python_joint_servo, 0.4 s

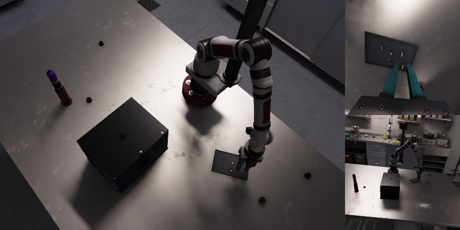R joints -70 40 110 -15 28 29, 152 383 36, 9 9 -99, -66 75 0, 22. Camera 618 413 1078, -35 -33 -88, -73 68 4
arm.servo_j([-1.228, 0.690, 1.913, -0.262, 0.493, 0.503])
arm.gripper.move(0.022)

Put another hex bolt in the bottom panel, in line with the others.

arm.servo_j([-1.234, 0.738, 1.904, -0.275, 0.441, 0.563])
arm.gripper.move(0.017)
